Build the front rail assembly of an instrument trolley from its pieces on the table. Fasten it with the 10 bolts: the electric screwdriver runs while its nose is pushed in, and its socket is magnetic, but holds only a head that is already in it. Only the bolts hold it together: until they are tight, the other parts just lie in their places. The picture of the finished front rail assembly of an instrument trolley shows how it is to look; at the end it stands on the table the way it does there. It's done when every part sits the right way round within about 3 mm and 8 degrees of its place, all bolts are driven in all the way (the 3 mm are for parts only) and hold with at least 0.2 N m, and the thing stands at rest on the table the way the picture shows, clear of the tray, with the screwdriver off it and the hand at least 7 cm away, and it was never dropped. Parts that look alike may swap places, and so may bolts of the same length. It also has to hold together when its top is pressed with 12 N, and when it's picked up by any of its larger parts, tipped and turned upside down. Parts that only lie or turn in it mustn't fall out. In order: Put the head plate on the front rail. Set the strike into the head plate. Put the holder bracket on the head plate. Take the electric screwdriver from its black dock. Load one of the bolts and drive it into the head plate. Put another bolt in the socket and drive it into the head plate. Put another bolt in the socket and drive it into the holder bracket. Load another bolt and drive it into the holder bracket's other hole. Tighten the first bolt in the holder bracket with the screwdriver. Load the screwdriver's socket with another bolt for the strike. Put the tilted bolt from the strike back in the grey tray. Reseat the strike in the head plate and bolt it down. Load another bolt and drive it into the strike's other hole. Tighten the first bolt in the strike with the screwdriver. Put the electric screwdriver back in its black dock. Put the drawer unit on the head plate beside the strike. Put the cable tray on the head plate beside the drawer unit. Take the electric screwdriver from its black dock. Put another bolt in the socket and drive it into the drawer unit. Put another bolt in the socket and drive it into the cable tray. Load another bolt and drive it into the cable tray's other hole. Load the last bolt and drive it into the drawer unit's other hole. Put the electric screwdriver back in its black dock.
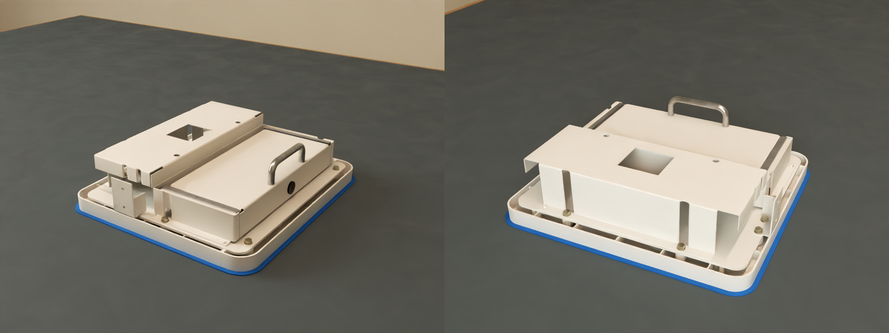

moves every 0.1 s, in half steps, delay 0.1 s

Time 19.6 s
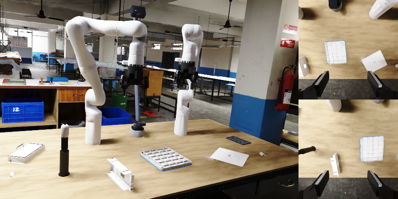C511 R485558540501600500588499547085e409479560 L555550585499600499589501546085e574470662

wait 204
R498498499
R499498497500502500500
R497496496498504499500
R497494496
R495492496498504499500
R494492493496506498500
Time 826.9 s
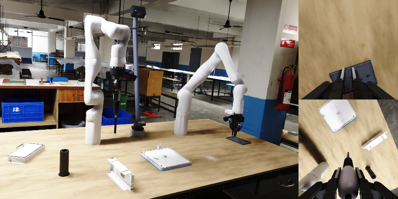C511 R464563544501600499496499400034e419469608 L661631655501600499475501597014e629487689

L444496447500470500500
L443496448500472500500
L444496449498472499500
L444498451497472501500
L444498451499472502500
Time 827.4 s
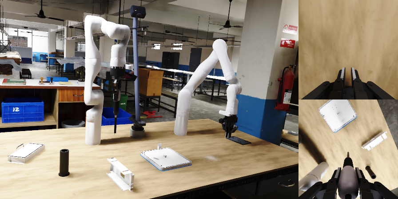C511 R464563544501600499496499400034e419469608 L647631643501600499452501588014e622482674

L444498451500474500500
L444496451500474500500
L445498454500472500500
L445498454500472500500
L445498454500474500500
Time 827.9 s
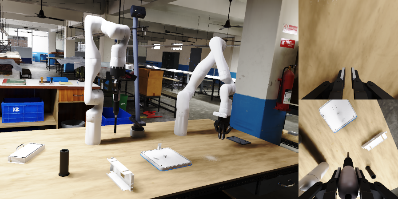C511 R464563544501600499496499400034e419469608 L630630630501600500429501570014e614480662

L445496454500474500500
L445498454499474502500
L447498453497474501500
L447498453498474499500
L444496455500472500500
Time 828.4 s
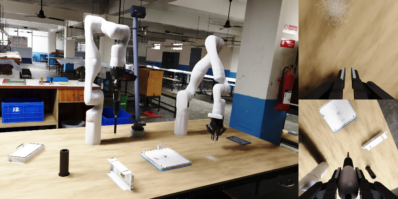C511 R464563544501600499496499400034e419469608 L615629617502600500414501550014e605479651

L442496455500472500500
L442496455500474500500
L440498454500474500500
L442498455500472500500
L441498456500472500500
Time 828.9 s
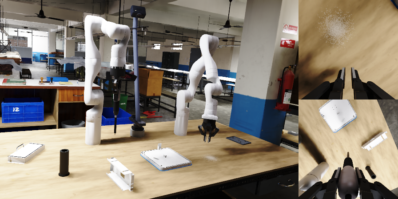C511 R464563544501600499496499400034e419469608 L599629605502600501404502527014e594479642

L440496454500472500500
L438498453500472500500
L438498453498472499500
L436498454500470500500
L434498453499470502500
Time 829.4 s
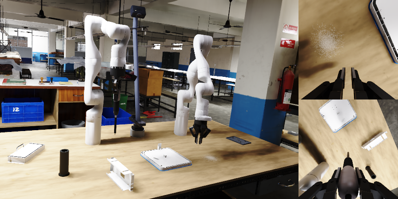C511 R464563544501600499496499400034e419469608 L583628593502600501400502500014e583480634

L432498452500470500500
L432498452500470500500
L431498449498468499500
L428498450500468500500
L425496449500468500500
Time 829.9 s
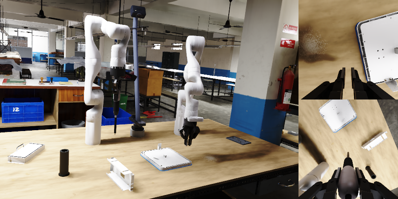C511 R464563544501600499496499400034e419469608 L564627580502600501405502470014e570483626

L427496448500466500500
L425498449500466500500
L422498450500466500500
L420496449498466499500
L422496450500466500500
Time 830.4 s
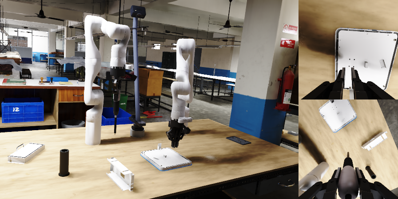C511 R464563544501600499496499400034e419469608 L543626567501600502419502442014e555489620

L422498450500466500500
L420500449500464500500
L418500448500466500500
L437510459500472500500
L467532480
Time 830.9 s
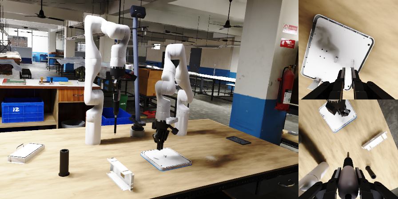C511 R464563544501600499496499400034e419469608 L522626553501600502442502419014e539498614

L494540495
L503524499497500501500
hold
hold
L500498500500500500500
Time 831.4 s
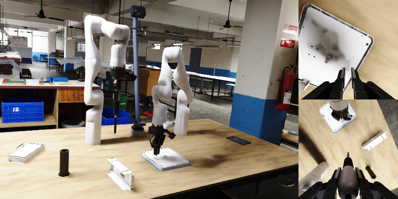C511 R464563544501600499496499400034e419469608 L520632552501600502445502417014e535502611

hold
hold
hold
hold
hold
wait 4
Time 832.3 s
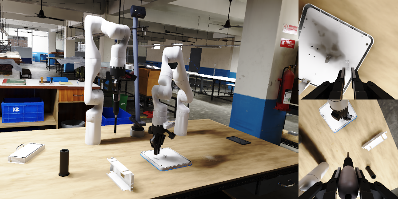C511 R464563544501600499496499400034e419469608 L520632552501600502445502417014e535502611

hold
hold
hold
hold
hold
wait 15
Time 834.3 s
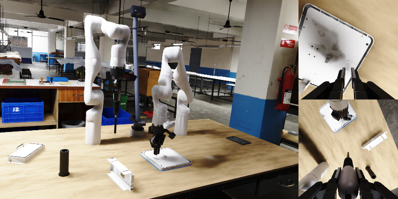C511 R464563544501600499496499400034e419469608 L520632552501600502445502417014e535502611

hold
hold
hold
hold
hold
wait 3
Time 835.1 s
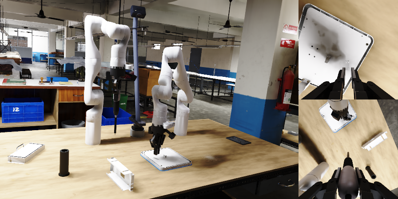C511 R464563544501600499496499400034e419469608 L520632552501600502445502417014e535502611

hold
hold
hold
hold
hold
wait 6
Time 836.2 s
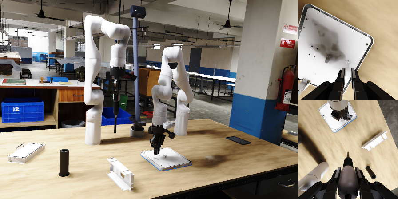C511 R464563544501600499496499400034e419469608 L520632552501600502445502417014e535502611

hold
hold
hold
hold
hold
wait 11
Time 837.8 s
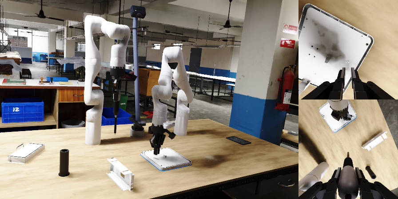C511 R464563544501600499496499400034e419469608 L520632552501600502445502417014e535502611

hold
hold
hold
hold
hold
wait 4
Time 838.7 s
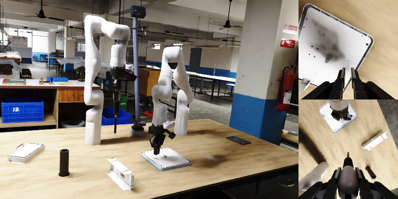C511 R464563544501600499496499400034e419469608 L520632552501600502445502417014e535502611

hold
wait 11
L500506500
L498512499
L497520501
L496522500
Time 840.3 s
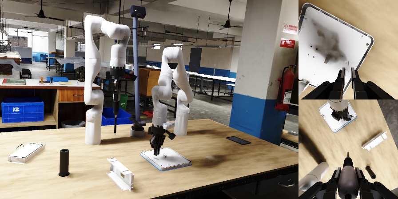C511 R464563544501600499496499400034e419469608 L520633552501600502445502417014e535503610

L497522501
L499518502
L500512500
L500508500500500500486
hold
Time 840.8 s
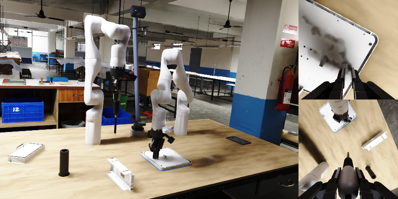C511 R464563544501600499496499400034e419469608 L519638552501600502445502417014e534505608

L500502500
hold
hold
hold
hold
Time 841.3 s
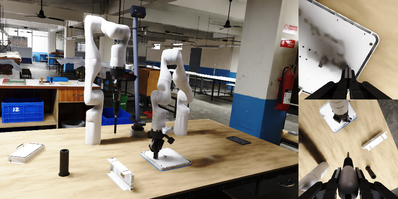C511 R464563544501600499496499400034e419469608 L519638552501600502445502417000e534506608

hold
hold
hold
hold
hold
hold
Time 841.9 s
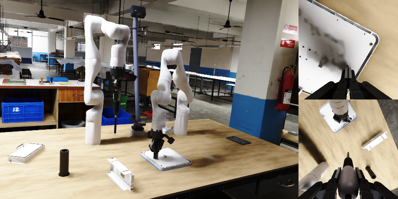C511 R464563544501600499496499400034e419469608 L519638552501600502445502417000e534506608

hold
hold
hold
hold
hold
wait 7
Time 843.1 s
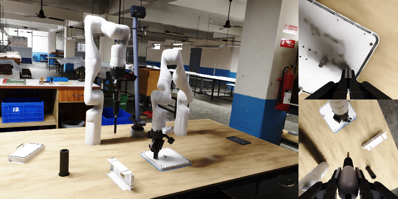C511 R464563544501600499496499400034e419469608 L519638552501600502445502417000e534506608

L498498499500502500500
L495488497500506500500
L488478492500512500500
L481482489500520500500
L478494490500526500500
L477502491500528500500
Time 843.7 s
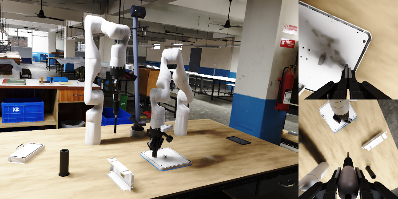C511 R464563544501600499496499400034e419469608 L517635551501600502438502422000e534505609

L477500489500526500500
L477500489500526500500
L477502491500528500500
L477500489500528500500
L479502492500522500500
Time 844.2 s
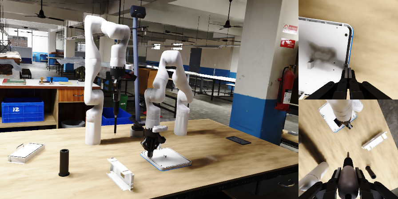C511 R464563544501600499496499400034e419469608 L511635548502600502420502440000e533508606

L489500495500512500500
hold
hold
hold
hold
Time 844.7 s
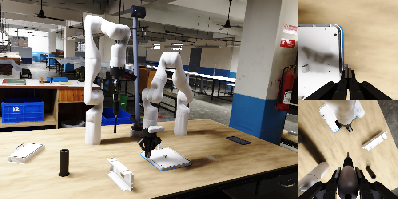C511 R464563544501600499496499400034e419469608 L508636547502600502414503449000e533510605

hold
hold
hold
hold
hold
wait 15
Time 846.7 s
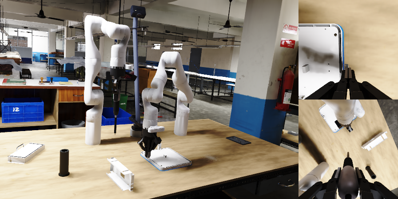C511 R464563544501600499496499400034e419469608 L508635547502600502414503449000e533510605

hold
hold
hold
hold
hold
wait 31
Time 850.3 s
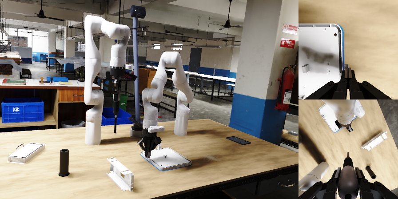C511 R464563544501600499496499400034e419469608 L508635547502600502414503449000e533510605

hold
hold
hold
hold
hold
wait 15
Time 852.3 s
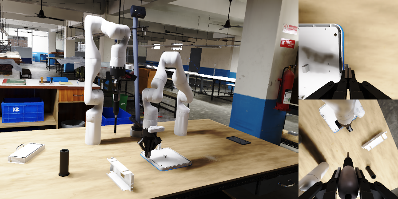C511 R464563544501600499496499400034e419469608 L508635547502600502414503449000e533510605

hold
hold
hold
hold
hold
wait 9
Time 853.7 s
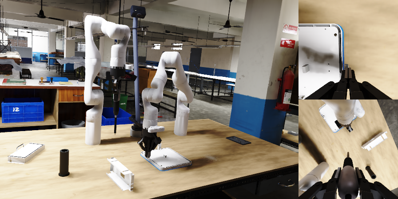C511 R464563544501600499496499400034e419469608 L508635547502600502414503449000e533510605

hold
hold
hold
hold
hold
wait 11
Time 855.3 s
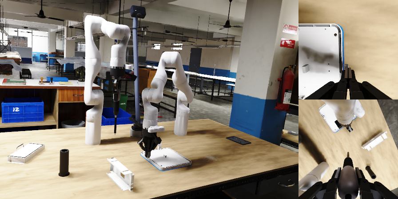C511 R464563544501600499496499400034e419469608 L508635547502600502414503449000e533510605

L502500501
L517502510
L534504521
L544506528
L542506529
L526504519
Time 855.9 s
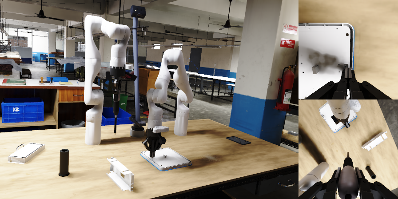C511 R464563544501600499496500400034e419469608 L514636551502600502414503449000e536506607

L510504507
hold
L502504501
hold
hold
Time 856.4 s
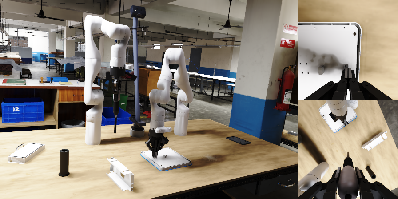C511 R464563544501600499496499400034e419469608 L518637553502600502414503449000e538505607

hold
hold
hold
hold
hold
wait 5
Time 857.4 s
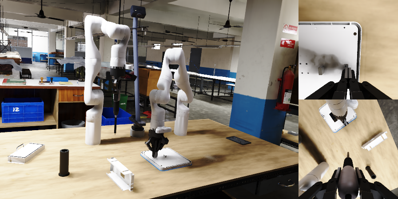C511 R464563544501600499496499400034e419469608 L518638553502600502414503449000e538505607

hold
hold
hold
hold
hold
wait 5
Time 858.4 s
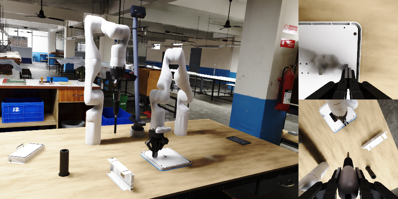C511 R464563544501600499496499400034e419469608 L518638553502600502414503449000e538505607

L500500500499500502500
L500502500
L500504500
hold
L500506500
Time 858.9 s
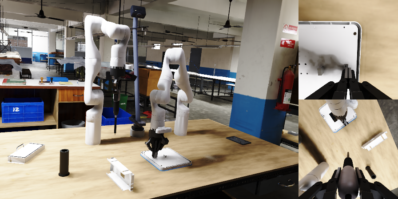C511 R464563544501600499496499400034e419469608 L518638553501600502414502449000e538505607

hold
L500506500
L500508500
L500500500
hold
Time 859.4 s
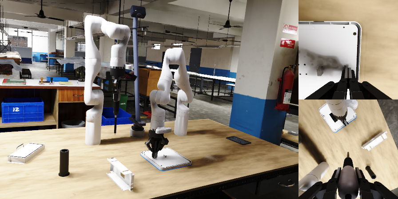C511 R464563544501600499496499400034e419469608 L518638553501600501414502449000e538505607

hold
hold
hold
hold
hold
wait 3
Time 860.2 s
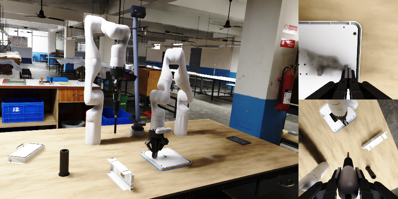C511 R464563544501600499496499400034e419469608 L518638553501600502414502449000e538505607

hold
hold
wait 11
L500498500
hold
L500496500
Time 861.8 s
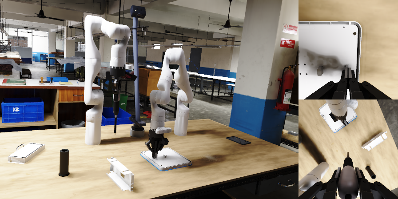C511 R464563544501600499496499400034e419469608 L518638553501600502414502449000e538505607

L502498501
L502500501
L502504501
hold
L500502500
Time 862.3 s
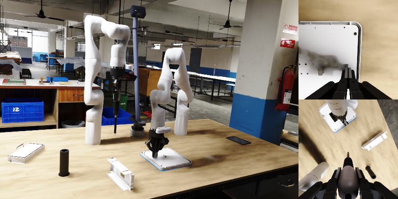C511 R464563544501600499496499400034e419469608 L518638553501600502414502449000e538505607

hold
hold
hold
hold
hold
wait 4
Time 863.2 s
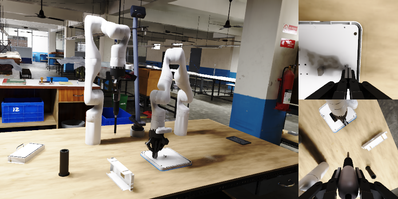C511 R464563544501600499496499400034e419469608 L518638553501600502414502449000e538505607

hold
hold
hold
hold
hold
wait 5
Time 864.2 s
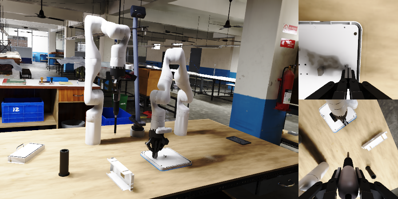C511 R464563544501600499496499400034e419469608 L518638553501600502414502449000e538505607

hold
hold
L500498500
L500496500
L500496500496502500500
hold
